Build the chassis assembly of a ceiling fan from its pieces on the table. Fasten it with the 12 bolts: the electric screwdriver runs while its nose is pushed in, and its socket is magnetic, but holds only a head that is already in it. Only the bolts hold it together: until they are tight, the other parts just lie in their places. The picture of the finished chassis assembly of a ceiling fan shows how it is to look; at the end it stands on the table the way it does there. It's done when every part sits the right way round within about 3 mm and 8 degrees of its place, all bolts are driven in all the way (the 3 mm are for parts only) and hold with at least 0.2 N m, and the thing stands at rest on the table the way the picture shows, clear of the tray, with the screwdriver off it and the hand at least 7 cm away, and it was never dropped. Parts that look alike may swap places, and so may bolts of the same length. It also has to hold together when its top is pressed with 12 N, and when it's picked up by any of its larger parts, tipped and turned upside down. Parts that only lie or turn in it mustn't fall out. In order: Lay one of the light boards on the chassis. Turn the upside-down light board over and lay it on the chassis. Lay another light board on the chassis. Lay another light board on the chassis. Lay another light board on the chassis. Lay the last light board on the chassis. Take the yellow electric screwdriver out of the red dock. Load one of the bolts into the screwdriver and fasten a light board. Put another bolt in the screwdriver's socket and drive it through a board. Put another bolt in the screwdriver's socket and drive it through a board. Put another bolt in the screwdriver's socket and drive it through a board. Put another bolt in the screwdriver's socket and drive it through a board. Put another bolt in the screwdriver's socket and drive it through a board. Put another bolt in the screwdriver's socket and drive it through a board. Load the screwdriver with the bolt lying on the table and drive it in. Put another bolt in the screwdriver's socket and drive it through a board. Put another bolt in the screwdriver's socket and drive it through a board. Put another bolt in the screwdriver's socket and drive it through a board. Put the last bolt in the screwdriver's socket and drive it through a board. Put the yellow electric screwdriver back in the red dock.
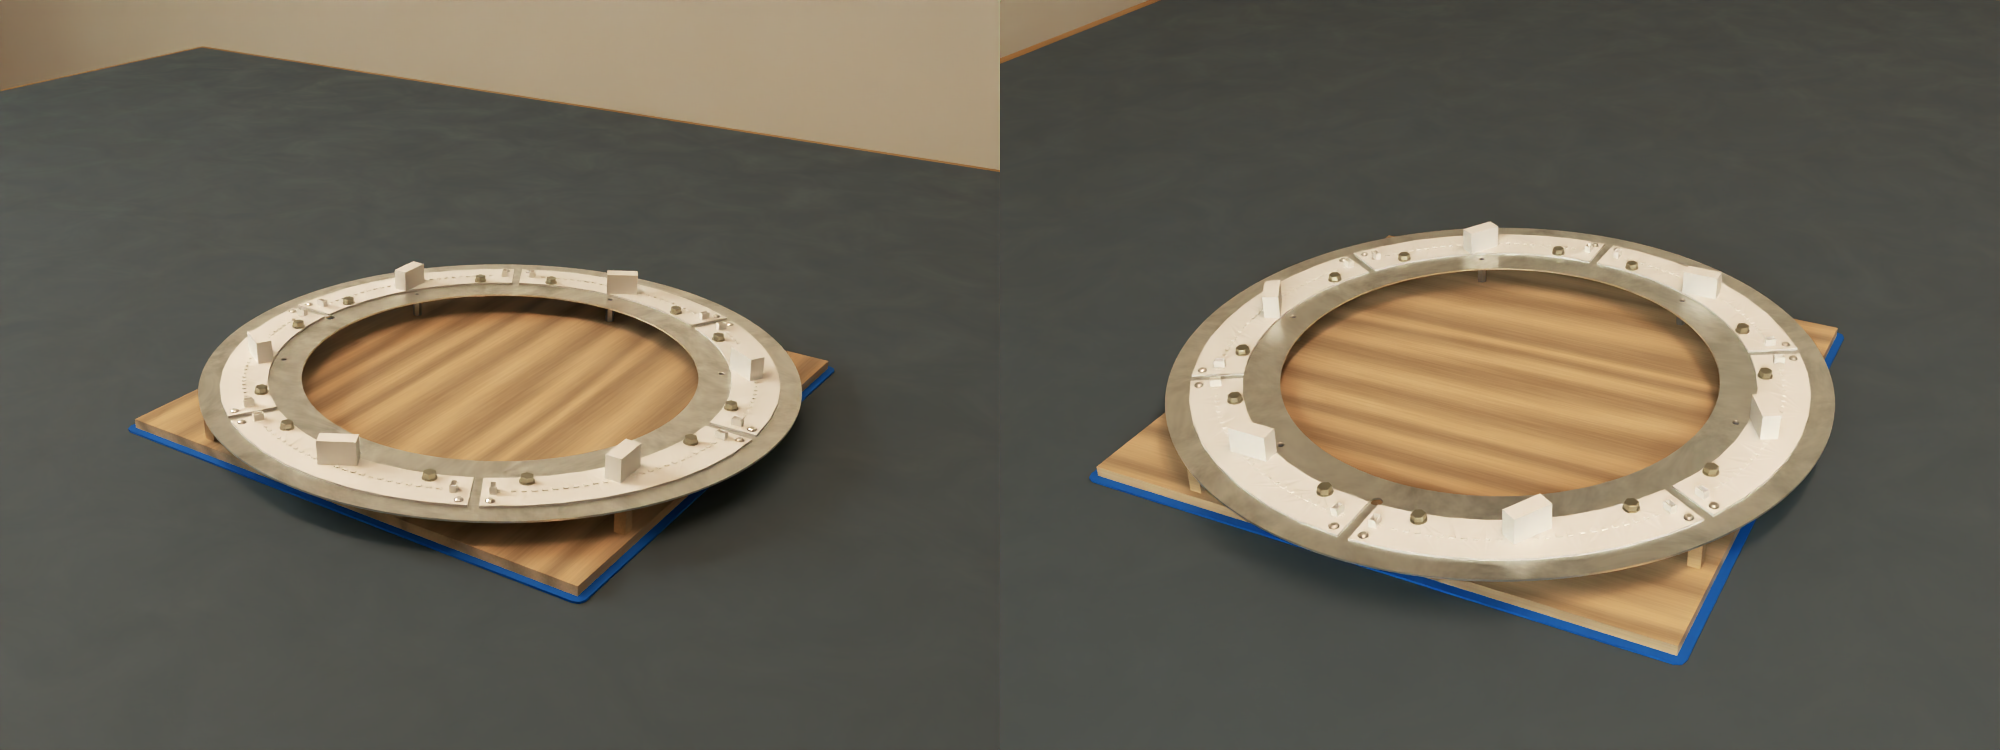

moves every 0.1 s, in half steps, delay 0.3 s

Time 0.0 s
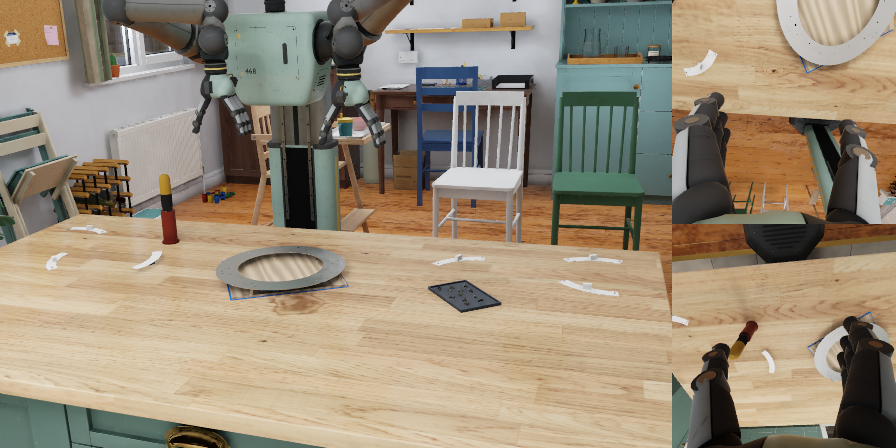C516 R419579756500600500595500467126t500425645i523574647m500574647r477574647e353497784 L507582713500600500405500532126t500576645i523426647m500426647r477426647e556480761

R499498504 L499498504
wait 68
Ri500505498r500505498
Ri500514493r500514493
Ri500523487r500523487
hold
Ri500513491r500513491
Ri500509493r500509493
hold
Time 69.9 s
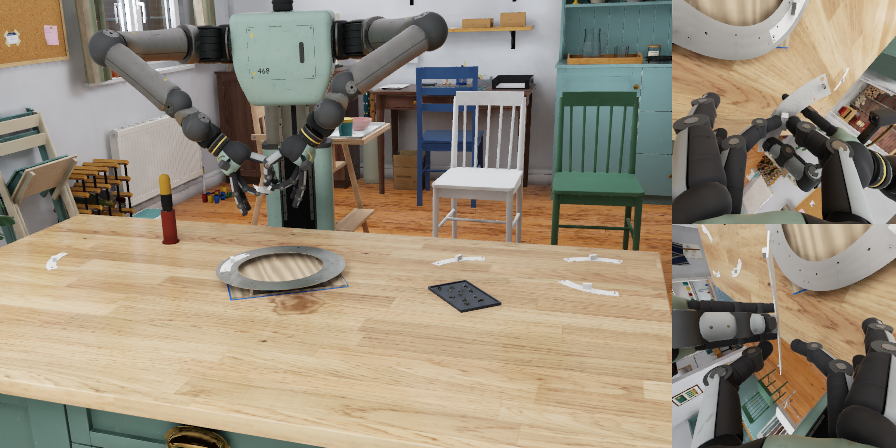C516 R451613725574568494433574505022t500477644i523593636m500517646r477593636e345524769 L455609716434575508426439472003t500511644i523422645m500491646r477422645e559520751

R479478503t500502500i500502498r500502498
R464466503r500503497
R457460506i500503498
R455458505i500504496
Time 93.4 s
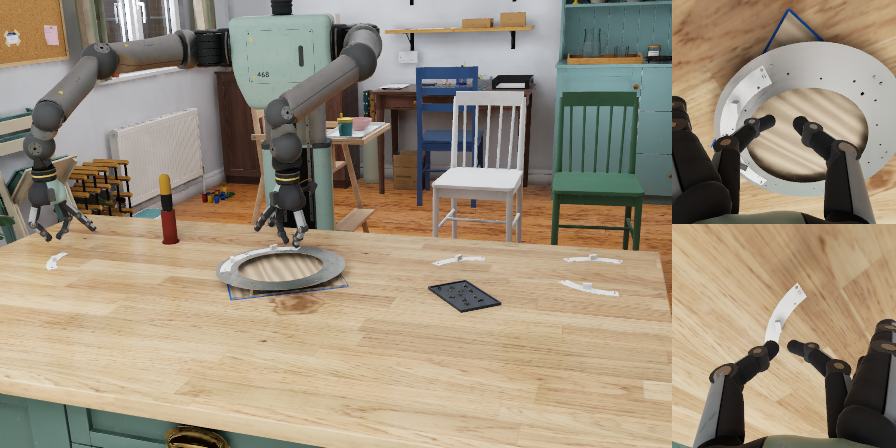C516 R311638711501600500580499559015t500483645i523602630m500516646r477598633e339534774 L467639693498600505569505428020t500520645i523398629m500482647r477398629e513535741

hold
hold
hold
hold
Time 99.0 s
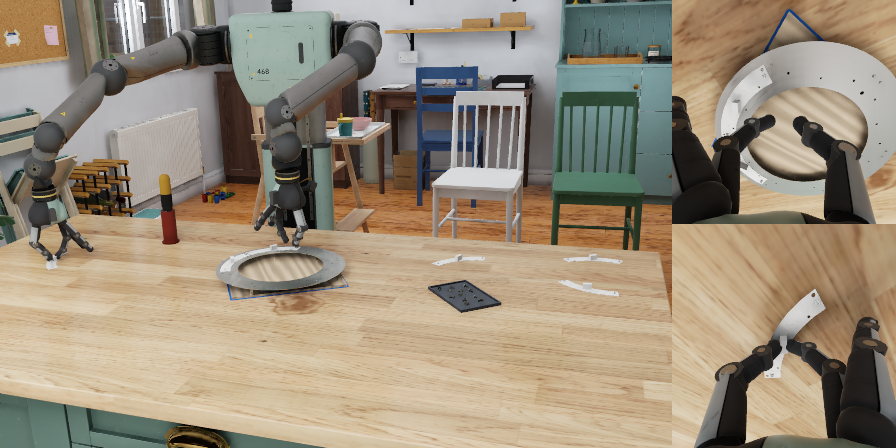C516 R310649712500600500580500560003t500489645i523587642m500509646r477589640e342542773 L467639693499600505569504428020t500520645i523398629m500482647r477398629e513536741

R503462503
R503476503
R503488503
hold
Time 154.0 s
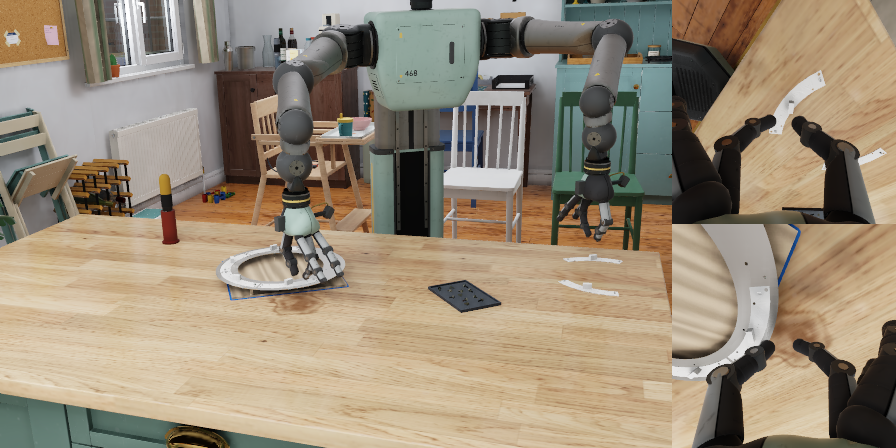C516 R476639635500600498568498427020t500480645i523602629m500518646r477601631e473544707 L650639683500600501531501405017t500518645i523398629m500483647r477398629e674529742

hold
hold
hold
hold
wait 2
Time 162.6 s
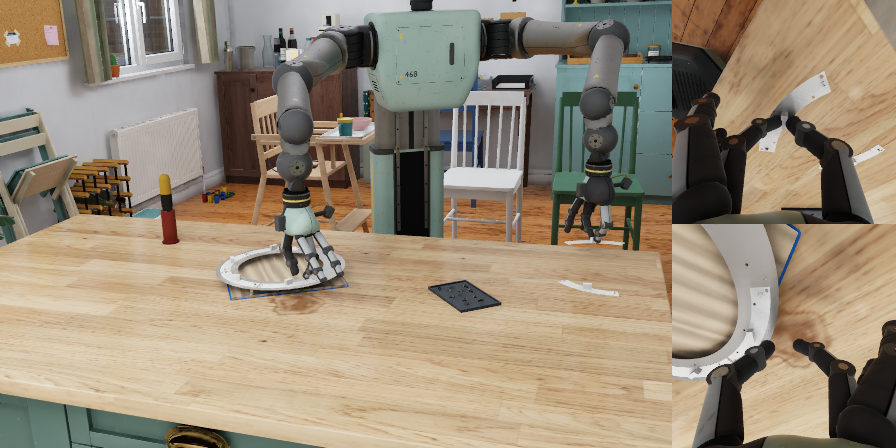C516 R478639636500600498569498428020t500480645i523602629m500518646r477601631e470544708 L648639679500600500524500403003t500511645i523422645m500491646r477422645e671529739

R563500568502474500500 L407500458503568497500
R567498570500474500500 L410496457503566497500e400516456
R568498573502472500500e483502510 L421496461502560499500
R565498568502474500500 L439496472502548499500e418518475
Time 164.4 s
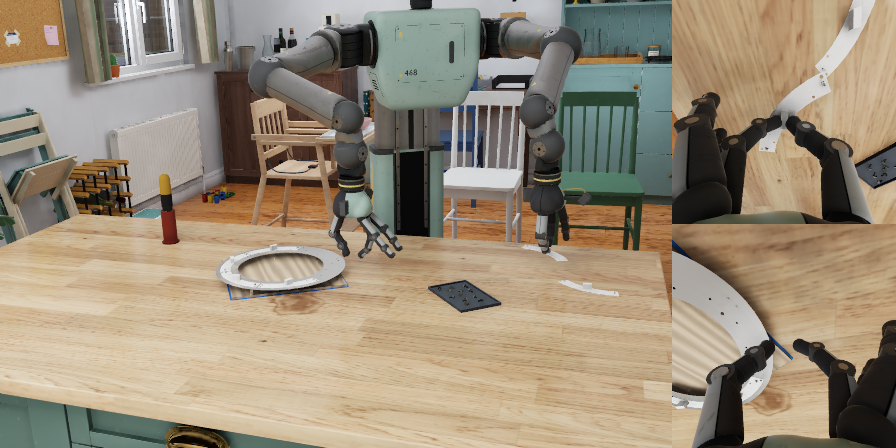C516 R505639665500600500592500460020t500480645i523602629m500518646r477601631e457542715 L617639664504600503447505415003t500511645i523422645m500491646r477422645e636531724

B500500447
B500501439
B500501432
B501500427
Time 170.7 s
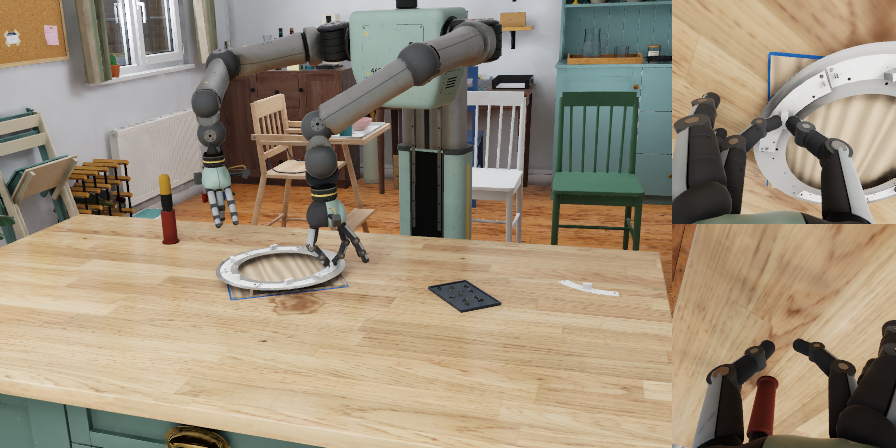C516 R414639746500600500536500407020t500480645i523602629m500518646r477601631e416541815 L492645665505600500403505478003t500511644i523422645m500491646r477422645e548537696

L503500505
L501500502
L500500500
L502498499
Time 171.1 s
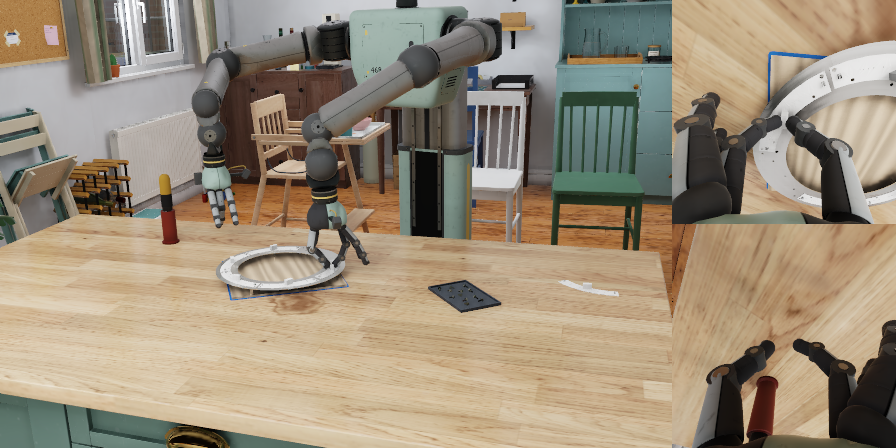C516 R414639747500600500536500407020t500480645i523602629m500518646r477601631e416541815 L492645666505600500403505478003t500511644i523422645m500491646r477422645e548537696

L505498497
L508498500
L510500502
L507500506
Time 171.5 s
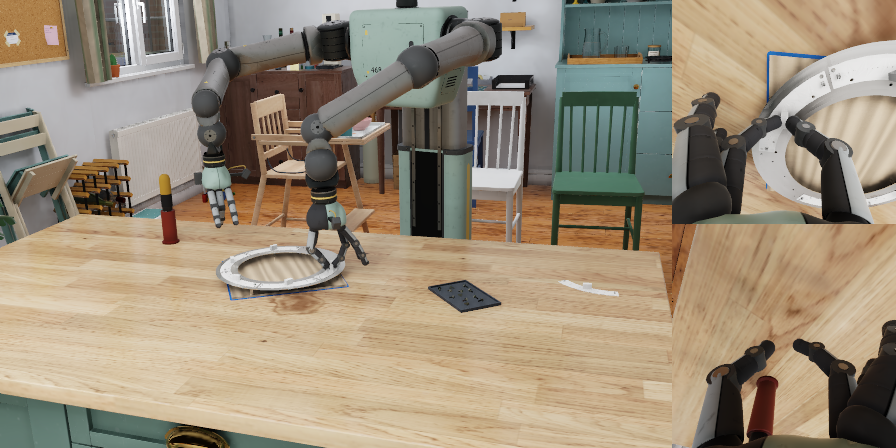C516 R414639747500600500536500407020t500480645i523602629m500518646r477601631e416541815 L492646665505600500403505478003t500511644i523422645m500490646r477422645e547538697

L502500507
L499500504
L500500502
hold
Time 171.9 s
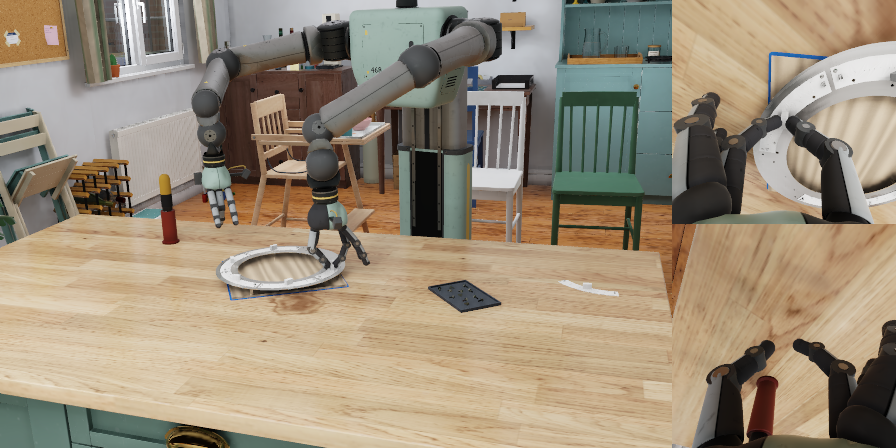C516 R414639747500600500536500407020t500480645i523602629m500518646r477601631e416541815 L492646666505600500403505478003t500511644i523422645m500491646r477422645e548537696

L504498501
hold
hold
hold
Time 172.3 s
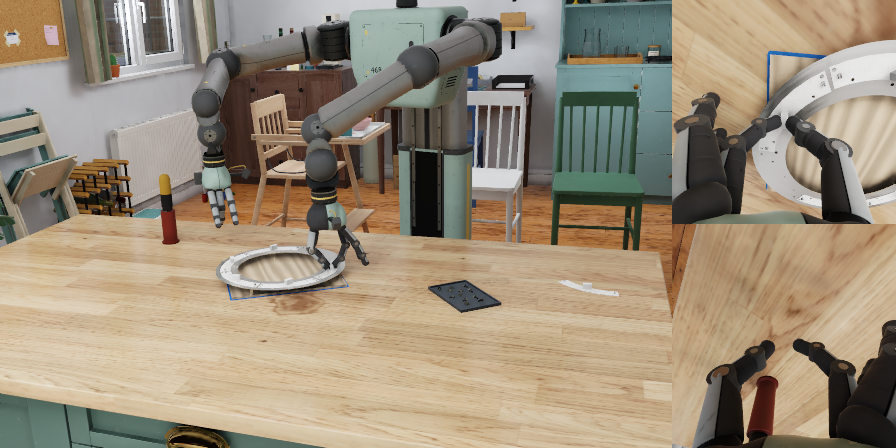C516 R414639747500600500536500407020t500480645i523602629m500518646r477601631e416541815 L492646665505600500403505478003t500511644i523422645m500491646r477422645e547538696

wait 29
L504494501
L504492501
L504494501499498498500
L506498501499498496500
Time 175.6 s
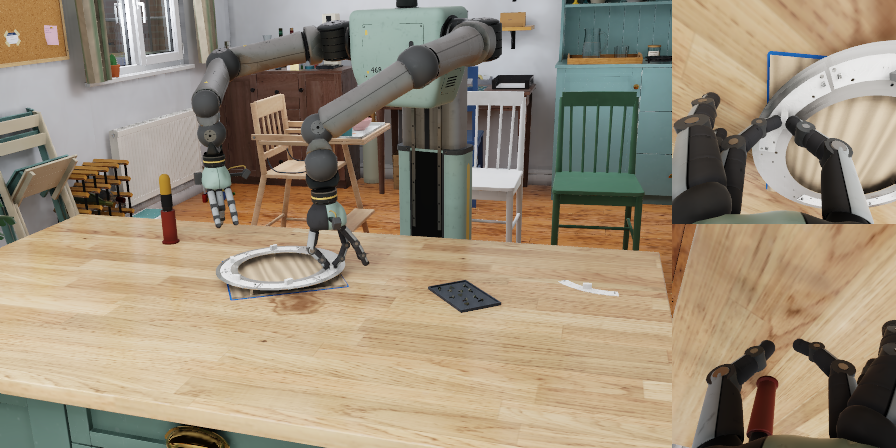C516 R414639747500600500536500407020t500480645i523602629m500518646r477601631e416541815 L492645665505600500403505478003t500511644i523422645m500491646r477422645e547538696

hold
L504500501
L504502501
hold
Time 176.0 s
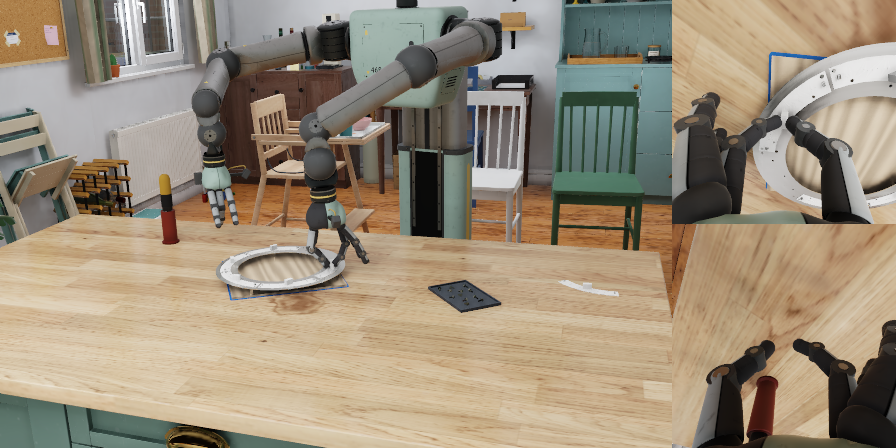C516 R414639747500600500536500407020t500480645i523602629m500518646r477601631e416541815 L492645665507600500403507477003t500511644i523422645m500491646r477422645e546538697

L504500499
hold
L506498501
L507498504
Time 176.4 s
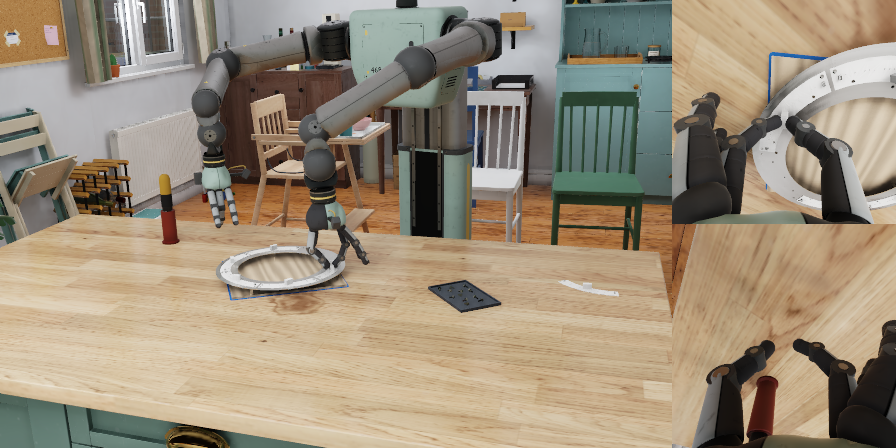C516 R414639747500600500536500407020t500480645i523602629m500518646r477601631e416541815 L492646665507600500403507477003t500511644i523422645m500490646r477422645e545538698

L503500505
L501500504
L500500502
L500498498
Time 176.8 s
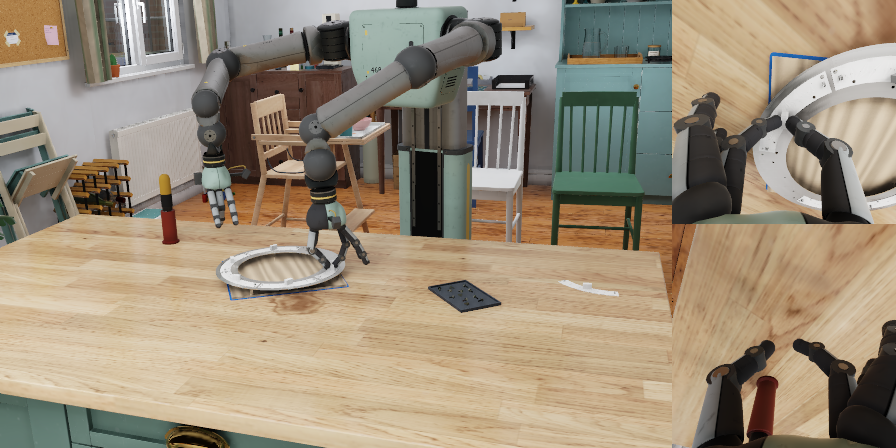C516 R414639747500600500536500407020t500480645i523602629m500518646r477601631e416541815 L492646665507600499403507477003t500511644i523422645m500491646r477422645e546538697

L504498499
L506498500
Lm500513494
L506498501
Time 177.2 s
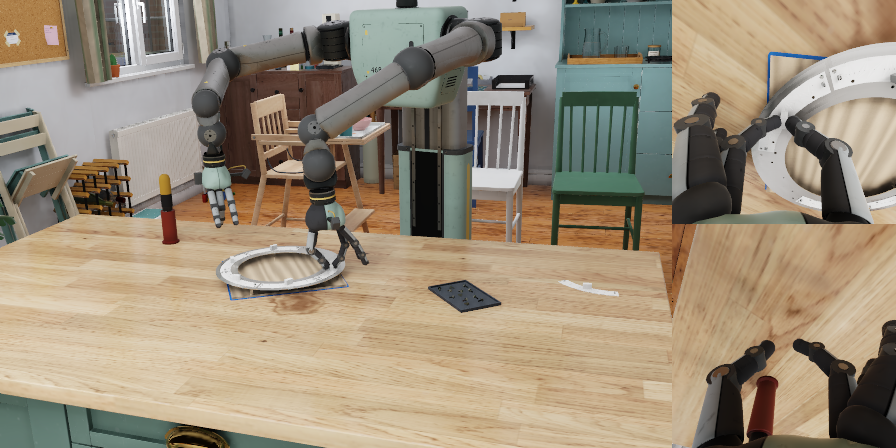C516 R414639747500600500536500407020t500480645i523602629m500518646r477601631e416541815 L492646665507600500403507477003t500511644i523422645m500490646r477422645e545539698

hold
hold
hold
hold
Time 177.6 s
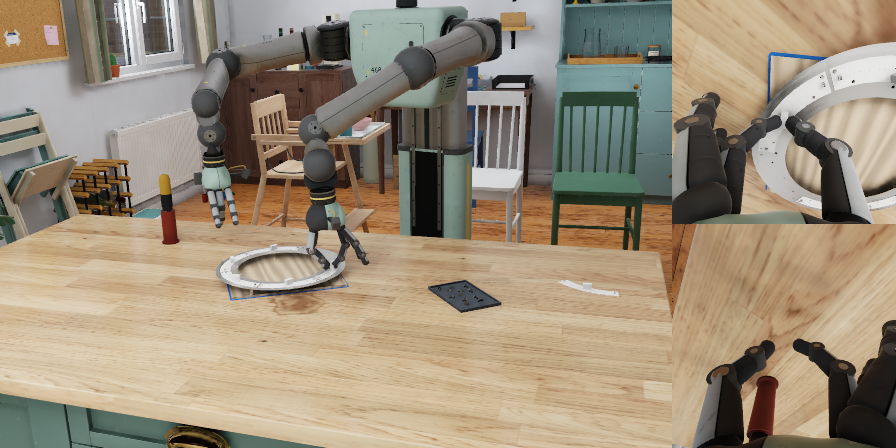C516 R414639747500600500536500407020t500480645i523602629m500518646r477601631e416541815 L492646665507600500403507477003t500511645i523422645m500490646r477422645e545538698

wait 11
Lm500512495
hold
hold
hold
hold
hold
hold
hold
hold
L503500503t500495498m500508497
Lt500499499m500502499
Lt500501500m500499500
hold
Lt500501500m500499500
Lt500501500m500499500
Lt500504500m500496500
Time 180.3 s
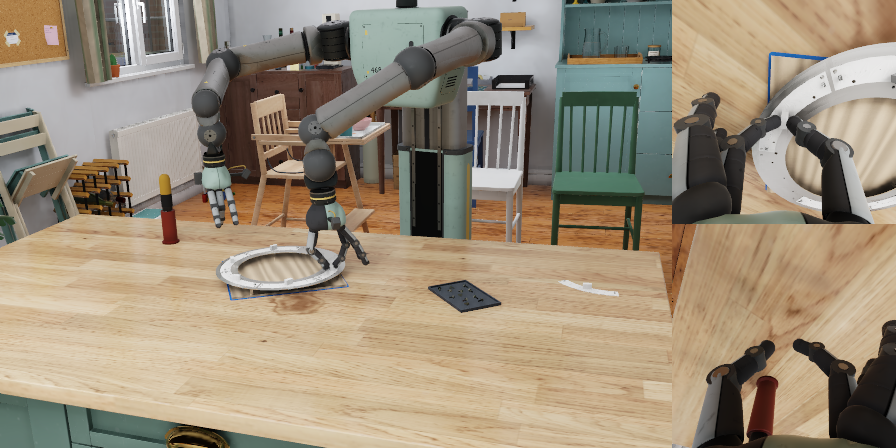C516 R414639747500600500536500407020t500480645i523602629m500518646r477601631e416541815 L492646665507600500403507477007t500513645i523422645m500488647r477422645e545538698

Lt500508500i500490495m500494500r500490495
L504498501t500509500i500486492r500486492
L504498501i500486492r500482488
Li500488492m500498500r500485489
Lt500500501i500490492r500489492
L504496501
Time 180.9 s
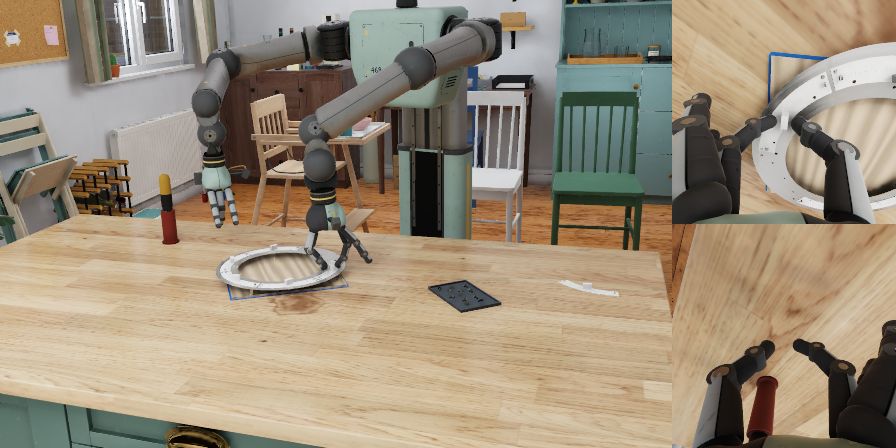C516 R414639747500600500536500407020t500480645i523602629m500518646r477601631e416541815 L492646665507600500403507477019t500520644i523410639m500483647r477410638e545538698

L504492501i500494495r500497497
L504486501t500499500i500495496r500499499
L504476501
L505470503
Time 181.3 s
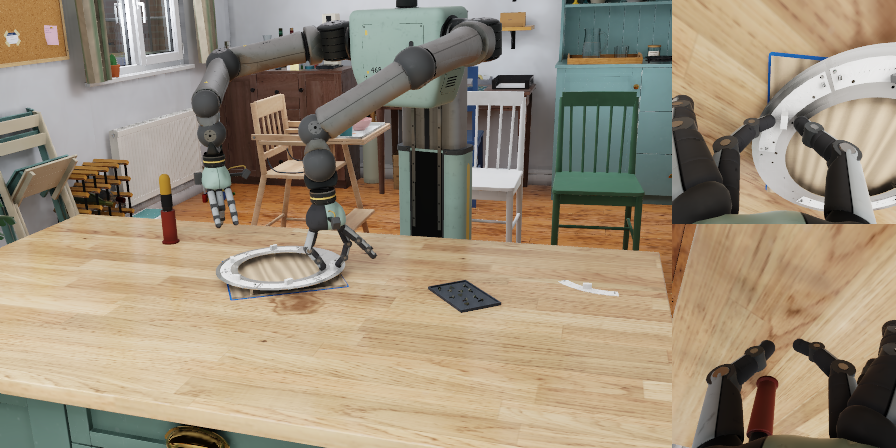C516 R414639747500600500536500407020t500480645i523602629m500518646r477601631e416541815 L492645665507600500403507477020t500520645i523399631m500482647r477399630e546538698

L505474503
L504482501
L504490501
hold
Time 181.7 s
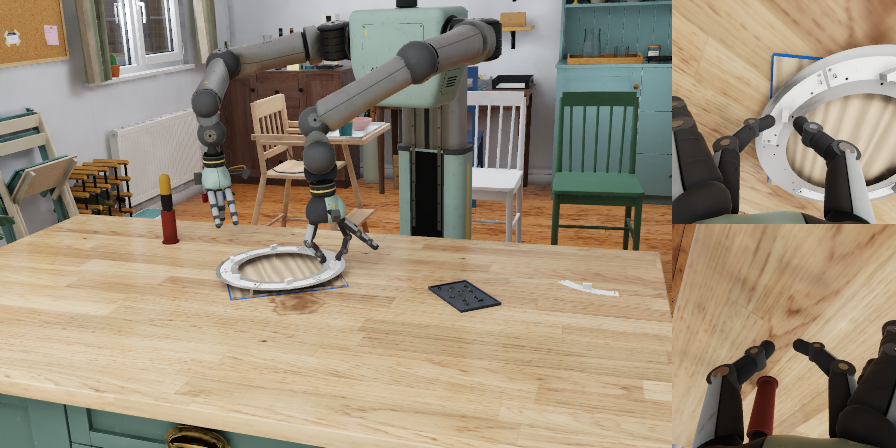C516 R414639747500600500536500407020t500480645i523602629m500518646r477601631e416541815 L492640665507600499403507477020t500520645i523397629m500482647r477398629e547534696

hold
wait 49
L506498501500496500500
L516498500500488500500
L532498496498476501500
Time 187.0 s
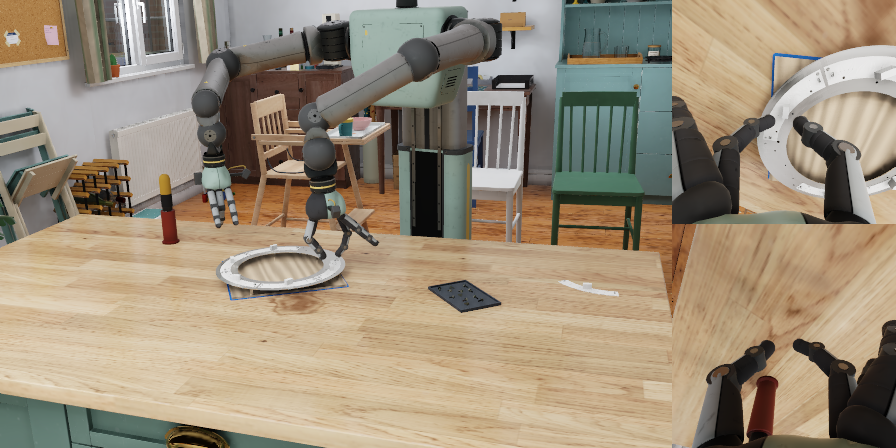C516 R414639747500600500536500407020t500480645i523602629m500518646r477601631e416541815 L492639665507600500403507477020t500520645i523397629m500482647r477398629e547534696

L552500490496458501500
L571500487496442501500
L589498483495426503500
L600496480495416503500
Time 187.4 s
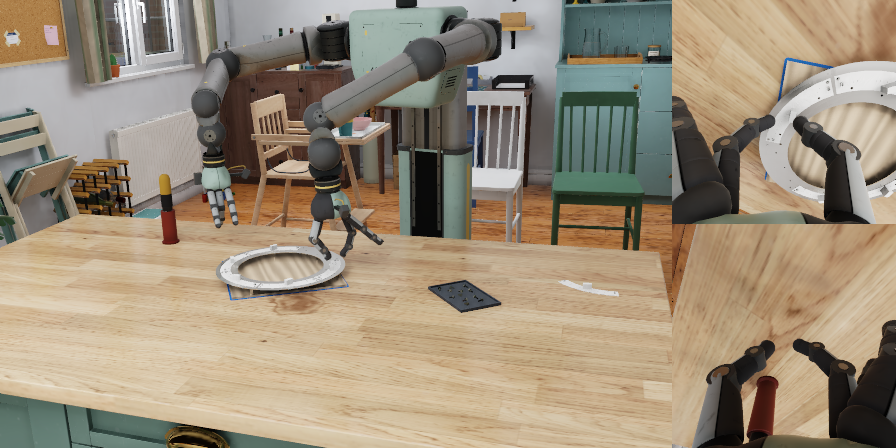C516 R414639747500600500536500407020t500480645i523602629m500518646r477601631e416541815 L498639664507600499409506460020t500520645i523397629m500482647r477398629e554533692

L604498479498414501500
L606500479498412501500
L604500481495412503500
L603500483496412501500
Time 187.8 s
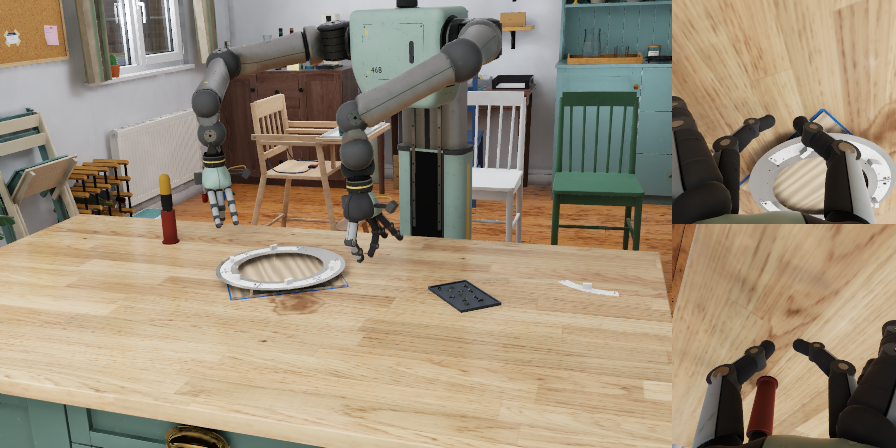C516 R415639746500600500536500407020t500480645i523602629m500518646r477601631e416541815 L518639660506600499447503415020t500520645i523397629m500482647r477398629e576535683

L599498482498414501500e583504496
L600500480498412501500t500499500m500501500
L600500480498412501500
L600498480498412501500
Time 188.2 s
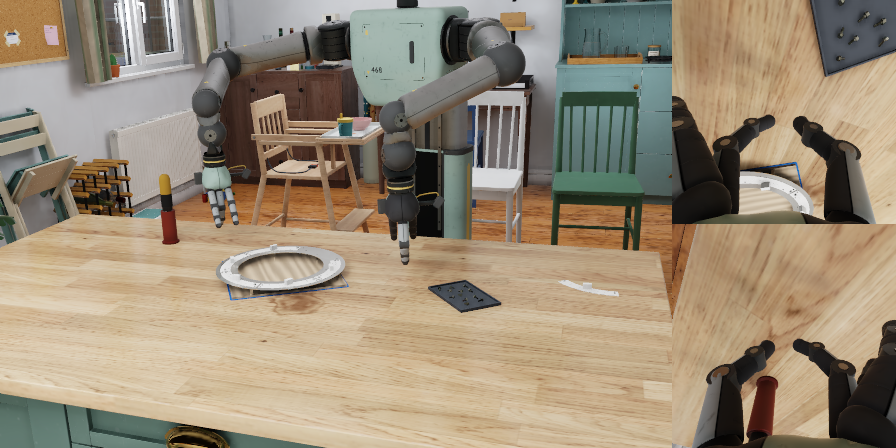C516 R415639746500600500536500407020t500480645i523602629m500518646r477601631e416541815 L543639655504600500518499402020t500520645i523397629m500482647r477398629e598536681

L600496480496414501500
L601496482498414501500
L603498483498412501500
L601498482498412501500e564496522
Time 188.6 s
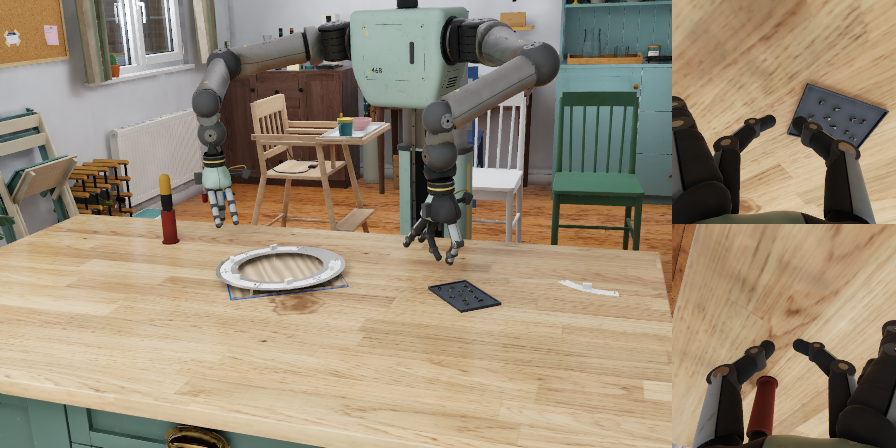C516 R415639746500600500536500407020t500480645i523602629m500518646r477601631e416542815 L561639650504600500569497428018t500519645i523397629m500483647r477398629e618538683

L600498480498412501500
L598498479498412501500
L600500480498414501500
L602500480500414502500
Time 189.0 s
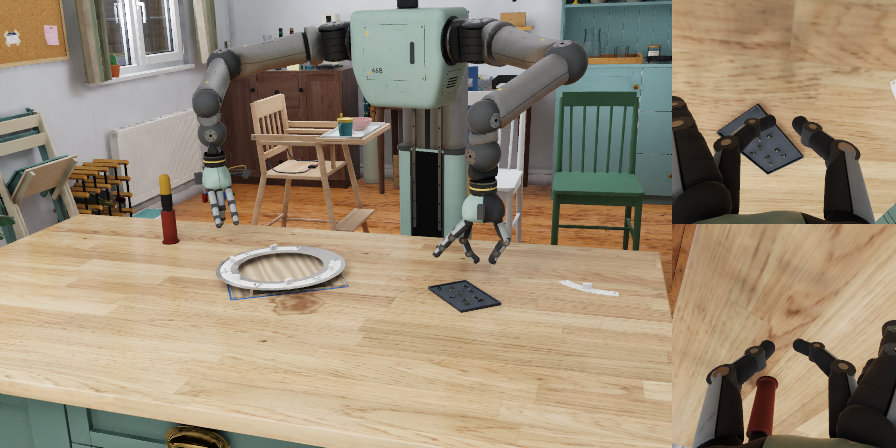C516 R415639746500600500536500407020t500480645i523602629m500518646r477601631e416542815 L586639645502600500600498494018t500519645i523397629m500483647r477398629e633537689

L600498480500414502500
L601498482500414500500
L599496482498414500500
L595496483498416500500
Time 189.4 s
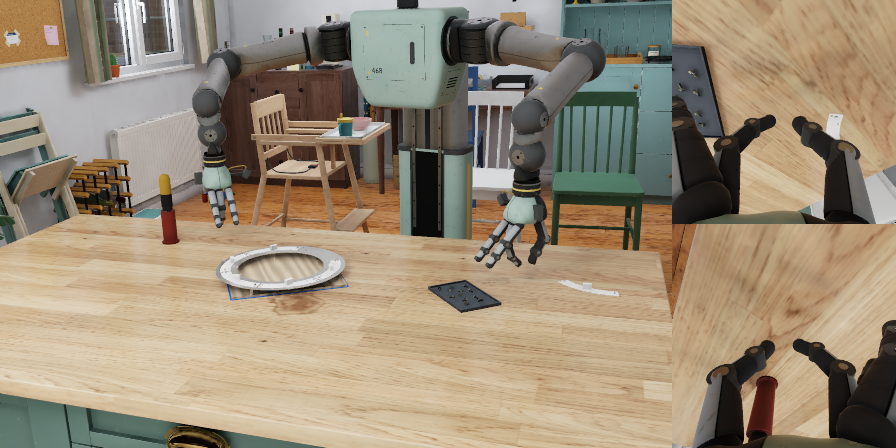C516 R415639746500600500536500407020t500480645i523602629m500518646r477601631e416542815 L605640641501600500587499549018t500519645i523397629m500483647r477398629e644537695

L582498484500426502500t500499500e512494509
L567498486500438502500
L548496491498458500500
L528498497498476500500
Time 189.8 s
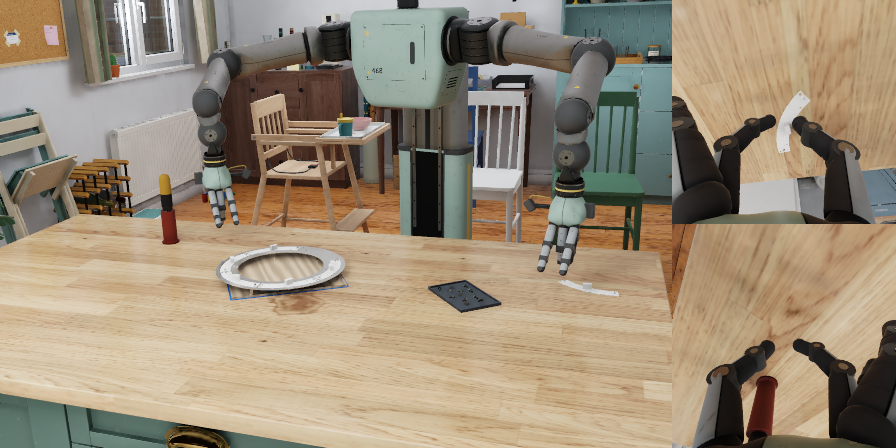C516 R415639746500600500536500407020t500480645i523602629m500518646r477601631e416542815 L625639637500600501543499590018t500519645i523397629m500483647r477398629e650537699

L510498501500490500500
L503498503
hold
hold
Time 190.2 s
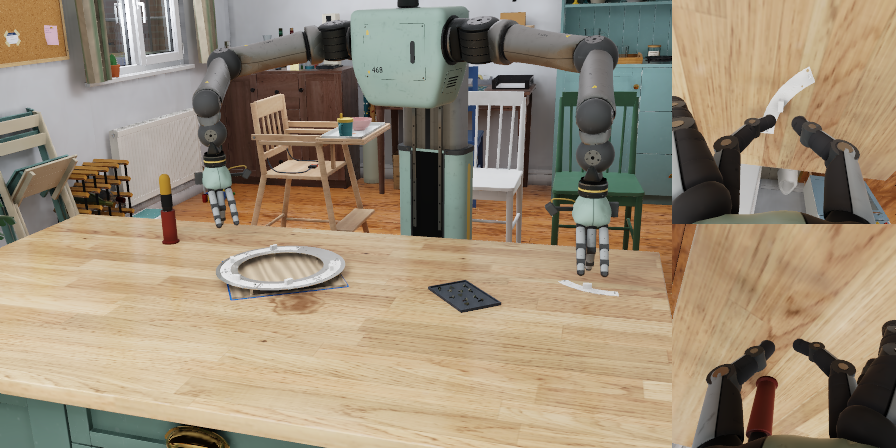C516 R415639746500600500536500407020t500480645i523602629m500518646r477601631e416541814 L633639635500600500521500598017t500518645i523397629m500483647r477398629e651536700

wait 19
L500502502
L498508501
L498518500
L499528498498502500500
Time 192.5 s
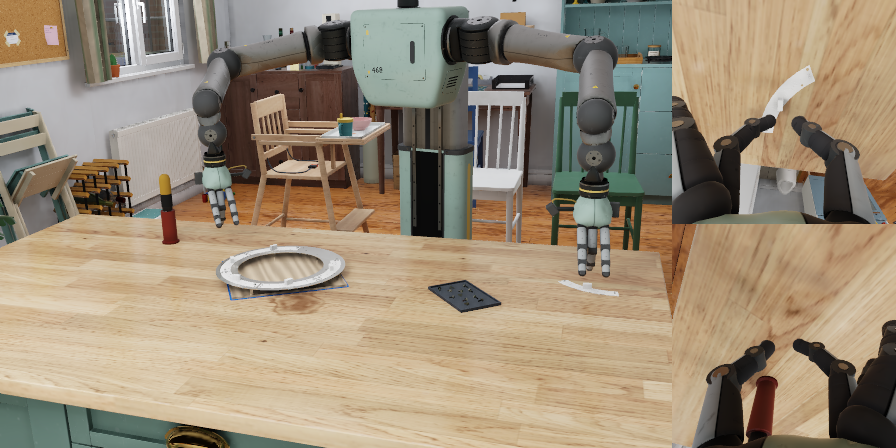C516 R415639746500600500536500407020t500480645i523602629m500518646r477601631e416541815 L633640635500600501522500598017t500518645i523397629m500483647r477398629e651537700

L499532498
L498530500
L500522502
L501514504
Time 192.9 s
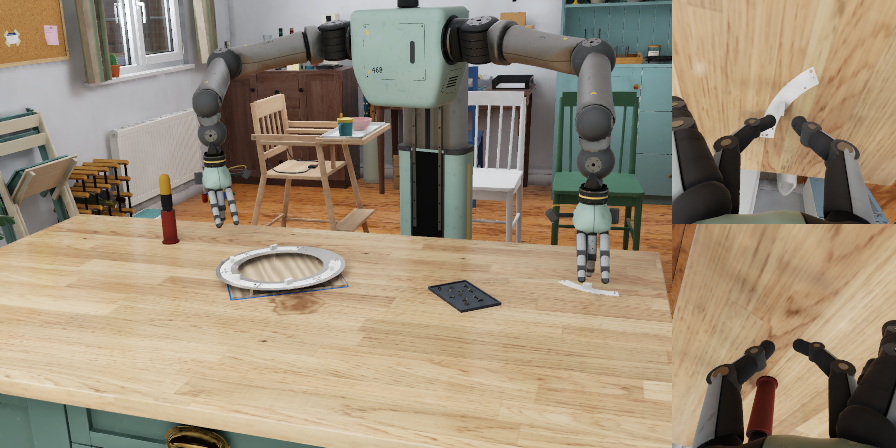C516 R415639746500600500536500407020t500480645i523602629m500518646r477601631e416541815 L632646634500600500523500597017t500518645i523397629m500483647r477398629e648539698

L499508504
L500506502
hold
hold
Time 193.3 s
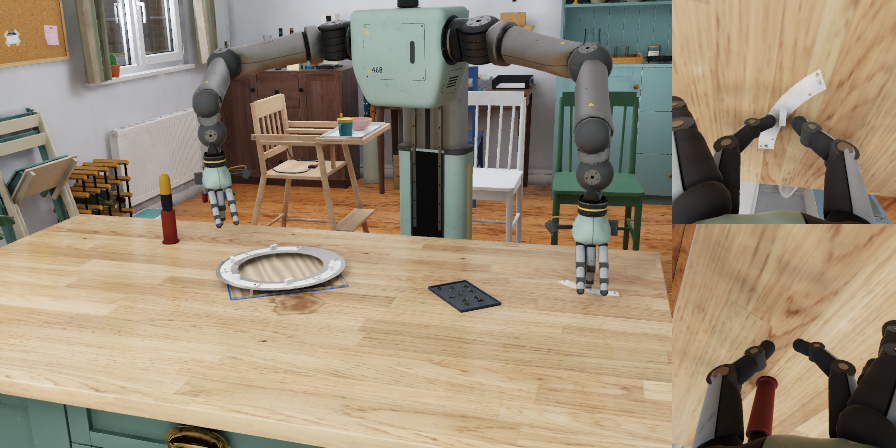C516 R415639746500600500536500407020t500480645i523602629m500518646r477601631e416541815 L632650634500600500523500597017t500518645i523397629m500483647r477398629e647541698

Lt500499500
Lt500495500m500504500
Lm500505500
Lt500495500m500505500
Lt500495500m500505500
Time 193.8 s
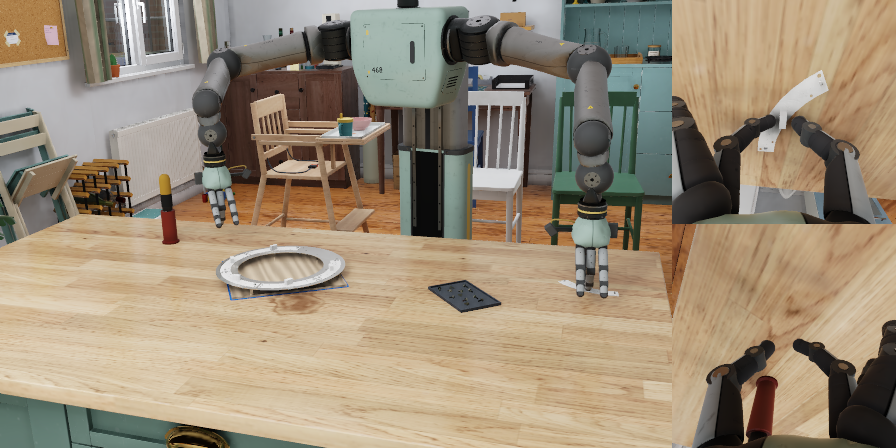C516 R415639746500600500536500407020t500480645i523602629m500518646r477601631e416541815 L633651634500600500523500597017t500518645i523397629m500483647r477398629e647541697

Lt500495500m500505500
Lt500495500m500505500
Lt500498499m500504498
Lt500495497i500502502m500508496r500503503
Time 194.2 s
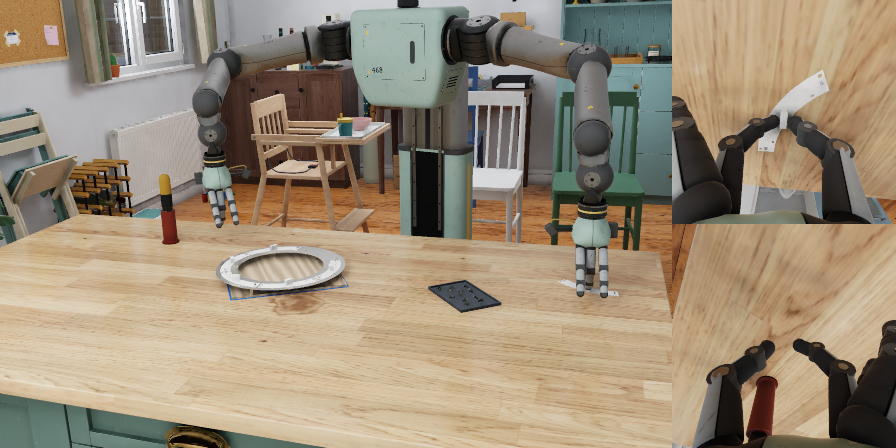C516 R415639746500600500536500407020t500480645i523602629m500518646r477601631e416541815 L633651634500600500523500597006t500512645i523397629m500488647r477398629e647541697

Lt500492495i500506505m500513493r500506505
Lt500492496i500508506r500506505
Lt500492497i500507506m500513495r500506505
Lt500492497i500506505r500506505
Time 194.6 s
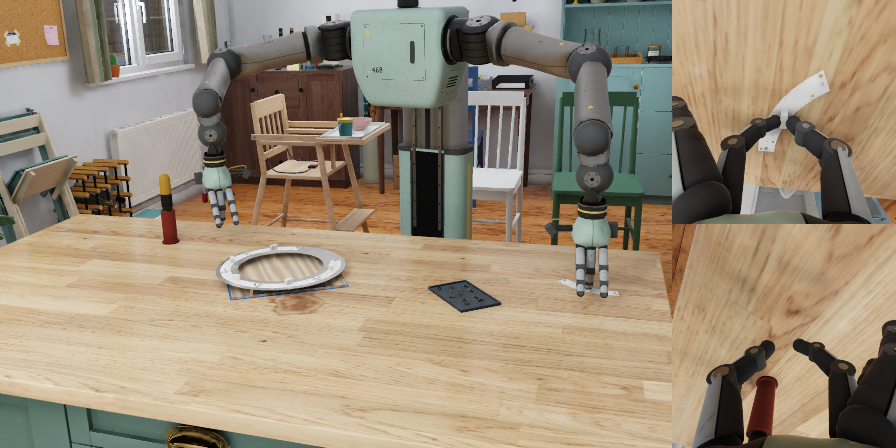C516 R415639746500600500536500407020t500480645i523602629m500518646r477601631e416541815 L633651634500600500523500597003t500511645i523401632m500490646r477401633e647541697

Li500507505r500507505
Li500506504
hold
Li500504502r500504503
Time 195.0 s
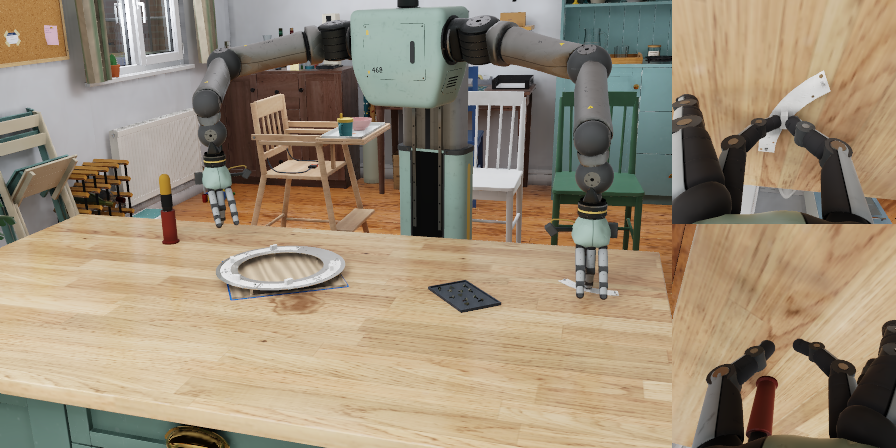C516 R415639746500600500536500407020t500480645i523602629m500518646r477601631e416541815 L633651634500600500523500597003t500511645i523407638m500490646r477407637e647541697

L499496504i500505503r500505503
L499492504i500505503m500513494r500504502
L500484502i500505502r500501500
L500474502i500503501r500501501
L500462502i500502501r500504502
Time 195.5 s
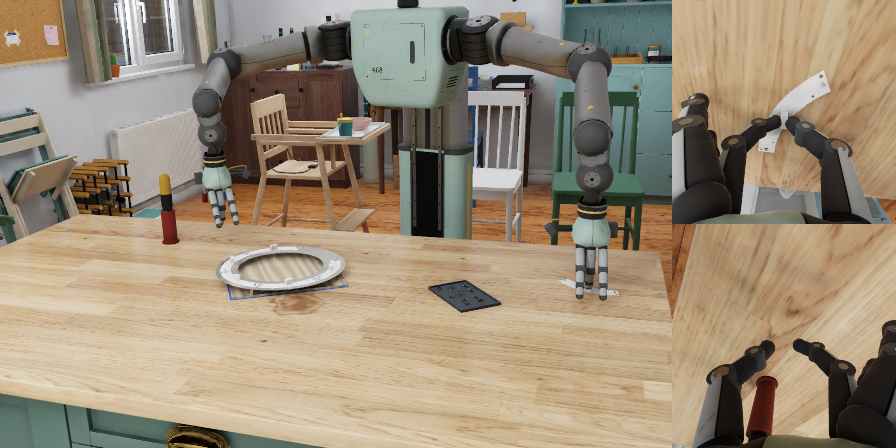C516 R415639746500600500536500407020t500480645i523602629m500518646r477601631e416541815 L632650635500600500523500597003t500511645i523414642m500490647r477414642e647541698

L500454502i500504502r500503502
L500458502r500499499
L498472501i500503501r500500499
L500484502
